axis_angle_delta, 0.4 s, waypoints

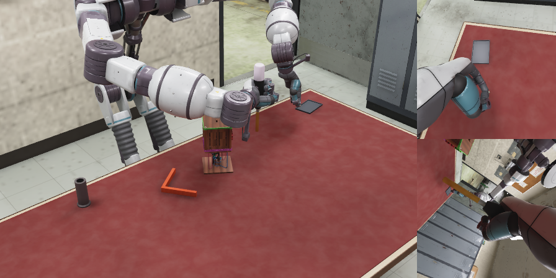R 826 19 426, 25 97 -4, -97 25 -1, 0, tips 48 80 126, 30 49 82, 7 48 82. L 513 458 86, 49 -26 -83, 49 -70 51, 0, tips 24 -50 133, 28 -65 135, 9 -56 79. Base. Camera 1909 -1136 1180, -67 53 -51, 63 78 -2

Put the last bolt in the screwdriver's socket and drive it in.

right position: 0.0 0.0 0.0; rotation: -0.98 0.20 -0.04 0.5; thumb: -0.5 1.5 -1.2; index: 0.1 0.4 -1.5; middle: 0.0 0.8 -0.9
left position: 4.0 -6.7 1.3; rotation: -0.39 -0.67 -0.64 18.1; thumb: 0.2 -0.8 -0.4; index: 0.1 0.6 -0.3; middle: 0.0 0.0 0.0
base: 0.0 0.0 0.0
